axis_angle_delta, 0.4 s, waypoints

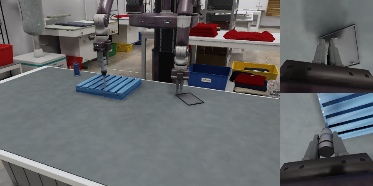R 566 -153 194, 1 -1 -100, -100 9 -1, 33. L 399 233 36, 0 1 -100, -19 98 1, 12. Base. Camera 1628 515 532, -85 -36 -38, -39 92 0

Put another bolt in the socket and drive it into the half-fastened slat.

right position: 0.2 -0.1 -0.1; gripper: 0.0
left position: 0.0 0.0 0.0
